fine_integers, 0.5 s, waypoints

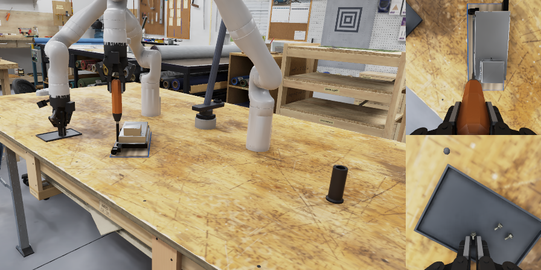R 560 -271 789, 1 -1 -100, -87 -50 0, 6. L 481 -1 999, 0 -1 -100, -75 67 -1, 32. Camera 1137 976 1203, -72 -62 -31, -67 74 5
56018,-27136,78904,27184,-15699,200,600,48128,-130,99876,-12838,28668,-123,3213

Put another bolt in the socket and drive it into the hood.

56121,-27223,78713,27186,-15696,199,0,48103,-66,99397,-12827,28670,-113,41
